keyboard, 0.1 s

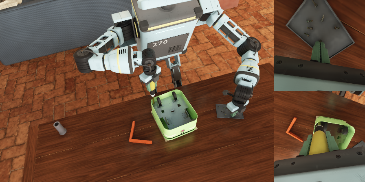R -30 853 726, 0 100 0, 73 0 68, 36. L 431 1086 659, 0 100 0, 90 0 44, 2. Base. Camera 1862, -10 77 63, 99 13 0

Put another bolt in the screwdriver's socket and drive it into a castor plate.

R> f1 x10 L> x2
